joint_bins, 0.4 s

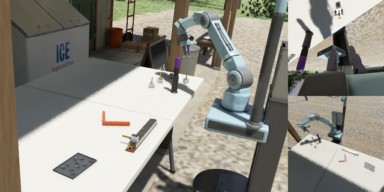R joints 34 42 -11 71 -34 110 -53, 459 -358 217, -35 21 -91, -46 -88 -2, 29. Torso joints 455. Base. Camera -8 1811 720, 30 -88 -36, -93 -35 9

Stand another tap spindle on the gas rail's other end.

130 162 127 118 128 130 133 103 128 128 128 128
